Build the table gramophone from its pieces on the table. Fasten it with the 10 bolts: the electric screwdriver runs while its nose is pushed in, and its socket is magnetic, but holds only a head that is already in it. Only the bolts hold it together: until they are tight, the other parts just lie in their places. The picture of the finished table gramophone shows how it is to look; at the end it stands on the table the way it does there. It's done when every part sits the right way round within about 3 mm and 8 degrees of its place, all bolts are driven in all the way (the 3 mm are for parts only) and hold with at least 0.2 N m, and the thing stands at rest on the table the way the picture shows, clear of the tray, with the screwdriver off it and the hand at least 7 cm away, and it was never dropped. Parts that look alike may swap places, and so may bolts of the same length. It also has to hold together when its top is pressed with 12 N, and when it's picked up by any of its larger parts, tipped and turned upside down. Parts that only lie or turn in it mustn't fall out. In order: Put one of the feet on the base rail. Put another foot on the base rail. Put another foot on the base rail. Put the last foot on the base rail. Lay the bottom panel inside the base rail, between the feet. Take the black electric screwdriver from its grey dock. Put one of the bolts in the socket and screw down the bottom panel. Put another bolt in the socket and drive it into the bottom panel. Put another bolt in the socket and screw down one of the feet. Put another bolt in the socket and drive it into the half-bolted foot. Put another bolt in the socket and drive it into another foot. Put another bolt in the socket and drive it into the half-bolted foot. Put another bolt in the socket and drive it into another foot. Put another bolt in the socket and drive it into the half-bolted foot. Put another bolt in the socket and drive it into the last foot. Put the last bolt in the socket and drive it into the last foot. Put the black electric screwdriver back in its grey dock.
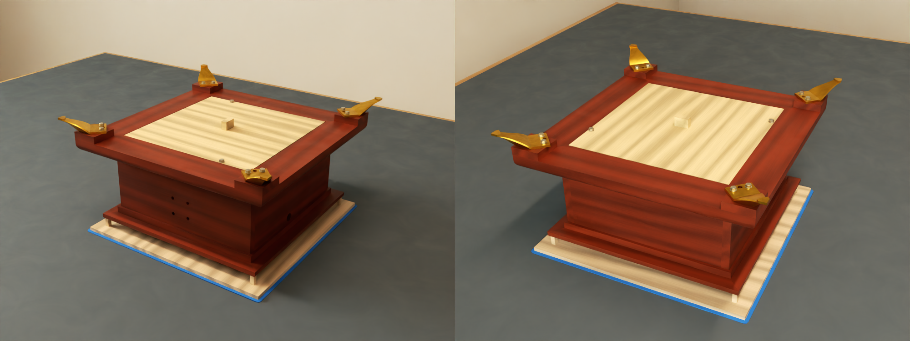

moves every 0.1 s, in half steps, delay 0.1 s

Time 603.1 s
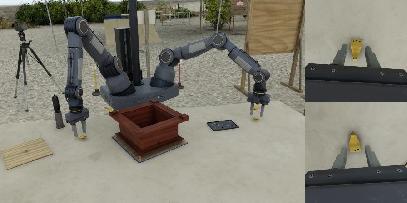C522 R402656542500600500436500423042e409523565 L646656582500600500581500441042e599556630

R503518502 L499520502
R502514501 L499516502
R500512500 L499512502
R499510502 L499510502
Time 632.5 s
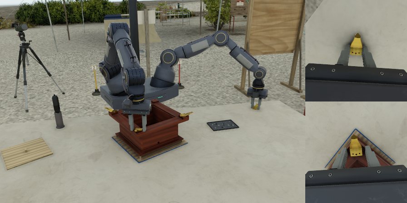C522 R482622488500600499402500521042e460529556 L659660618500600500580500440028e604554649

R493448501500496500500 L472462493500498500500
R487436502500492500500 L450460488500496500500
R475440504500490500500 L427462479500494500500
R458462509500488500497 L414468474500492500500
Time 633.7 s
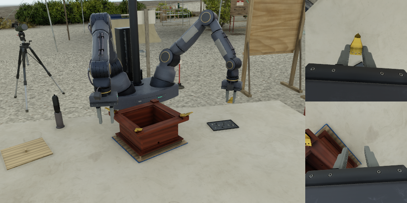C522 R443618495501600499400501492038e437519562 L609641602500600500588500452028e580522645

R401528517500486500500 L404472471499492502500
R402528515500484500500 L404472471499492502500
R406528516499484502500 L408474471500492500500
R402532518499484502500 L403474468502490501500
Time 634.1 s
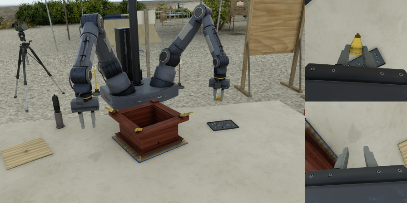C522 R422624498501600499402501481035e428520562 L589636596500600500590500457028e571516643

R402532515500484500500 L402472470502492501500
R403530516500484500497 L405470474499492502500
R401530517500484500507 L401470472499492502500
R402530518499484502500 L399474471500492500500
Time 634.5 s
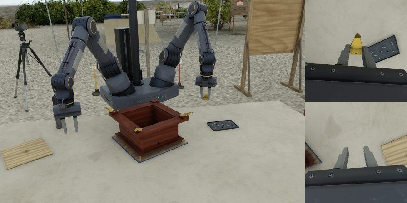C522 R401631501501600500405501469034e418524560 L568630589500600500593500463028e563512641

R402530518499484502500 L399476471500492500500
R401528520500484500500 L399474471499492502500
R404526519500486500500 L403474473499492502500
R409526519500486500500 L409472474500492500500
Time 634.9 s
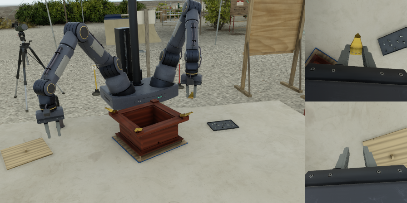C522 R380638504501600500409500459032e409529558 L547625583500600501595500469028e555510637

R404528519499484502500 L406472472500492500500
R403530516499484502497 L406472472499492502500
R403530516499484502507 L407476473499492502500
R407530518500484500500 L409478474499492502500
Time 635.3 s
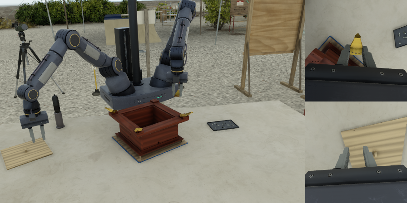C522 R360645507500600500414500448032e398538557 L527619577500600500597500475028e547509632

R416530519500486500500 L416482478500492500500
R432528514498488499500 L430488481500494500500
R453524510499492502500 L452496487
R471520507499496502500 L473504491499498502500
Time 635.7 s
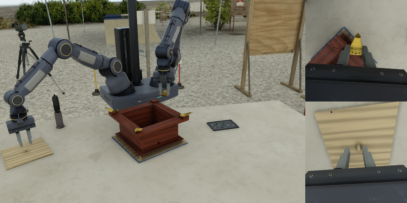C522 R344651510500600500419500441029e389547557 L511617572501600501598500479028e540509627

R487514502 L489506496499498502500
R499506502500500500503 L496506502
R502500501
L502500504
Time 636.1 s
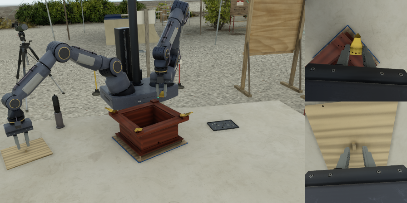C522 R343653510500600500420500440032e388549556 L510618572500600501598500480028e539510625

R501498503499500502496
hold
hold
R500498500500500500506
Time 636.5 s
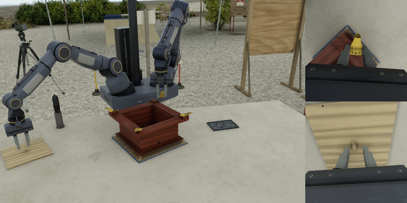C522 R343653510500600500420500440032e388549556 L510618572500600501598500480028e539510626

hold
R501498503
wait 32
R502500504 L496500502
R505504503 L491502504
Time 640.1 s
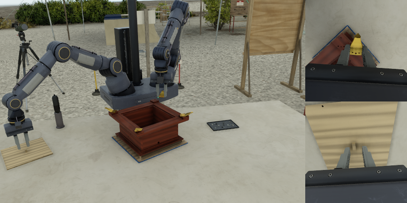C522 R343654510500600500420500440028e388549556 L510618572500600501598500480028e539510625

R505512503 L480506507
R506518506e502512492 L473510508
R504520505 L469512510
R503518502 L468514512
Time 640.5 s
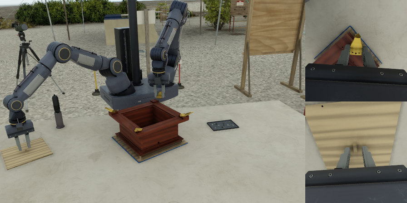C522 R344657511500600500420500440028e388551555 L505620572500600501598500480028e536511624

R502510501 L473512510
R501504503498500499472 L480508507
L489506503
R501500503500500500500
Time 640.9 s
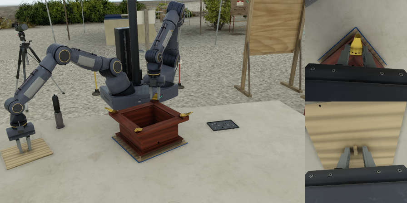C522 R344659511500600499420500440028e388552555 L500622574500600501598500480028e533511622

L501502503
L501502503
L501502503
L502502501
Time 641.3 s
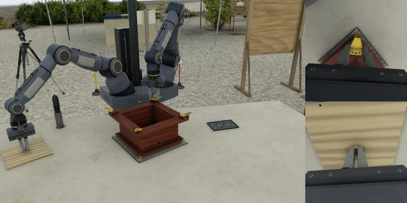C522 R344659511500600500420500440007e388552555 L500623574500600501598500480028e533511621

L502504501
hold
L499502502
hold
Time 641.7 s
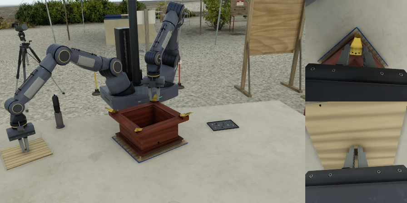C522 R344659511500600500420500440007e388552555 L500624574500600501598500480028e532512621

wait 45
L498502503500500500514
hold
hold
hold
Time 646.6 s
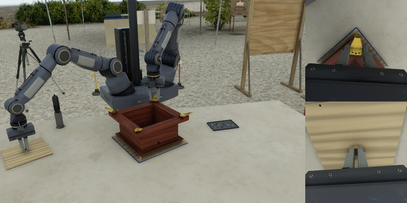C522 R344659511500600500420500440007e388552555 L500624574501600501598500480033e532512621

hold
hold
R501496503 L501498503
R501492503 L502496504
R502482504 L503486502
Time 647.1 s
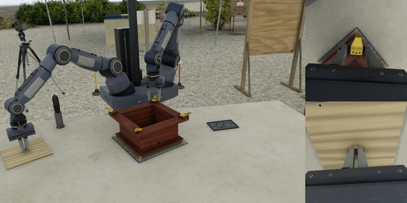C522 R344659511500600500420500440007e388552555 L500624574500600501598500480042e532512621

R507468504500498500500 L507472504
R516454504500494500500 L517458507
R529440505500490500500 L533446512
R544430507500484500500 L550438512
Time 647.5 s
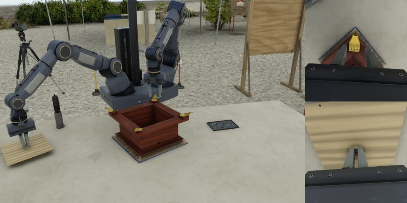C522 R347651511500600500422500437007e391545557 L503616575500600501598500480042e536509627

R559426510498478499500 L567438515
R567428512498476499500 L579450515
R569426512500476500500 L589464514
R573422509500476500500 L598476514
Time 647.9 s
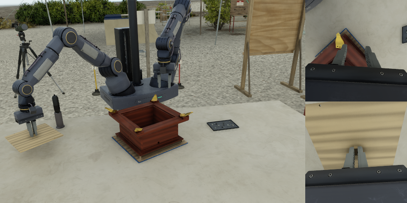C522 R361636513500600499434499425007e398530564 L519605577500600501598500480042e545506639

R570420510500476500500 L601488516
R568424511500476500500 L599496519
R567424512500476500500 L600498522
R568424513500476500500 L602498530
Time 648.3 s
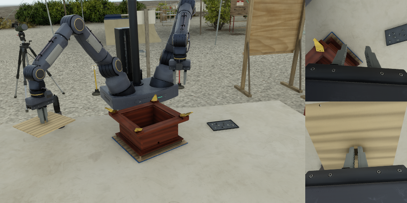C522 R375619515500600499448499414007e406518575 L540603580500600501598500480042e552506648

R570430514498476499500 L600498538
R575442513498474499500 L596498545
R580456513500476500500 L590498551
R589470514500476500500 L588500559
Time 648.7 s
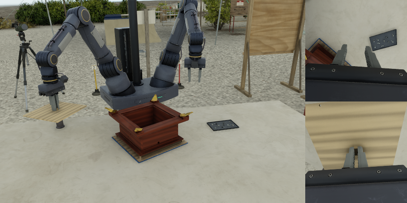C522 R392607517500600498465498406007e410511585 L561603589500600501598500480042e555506658

R594486512500476500500 L580502561
R600496511500476500500 L572502559
R603500513499476502500 L562504553
R602498514497474501500 L545502542
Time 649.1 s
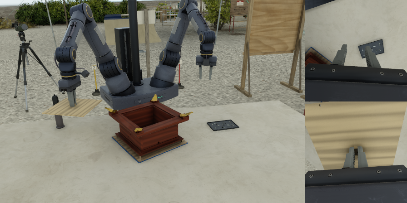C522 R413606519499600497482497402007e412509590 L577604601500600500598500480042e555506666

R598496514498474499500 L525500528
R598498514500476500500 L512498516
R602500514500476500500
R602498514500476500500 L501498503
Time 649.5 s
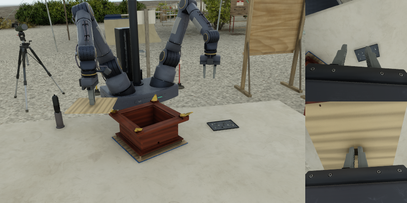C522 R434606522499600497501497400007e414508589 L581604605500600501598500480042e555506668

R600496515500476500500
R601496513500476500500
R599496512500476500500
R597496511500476500500
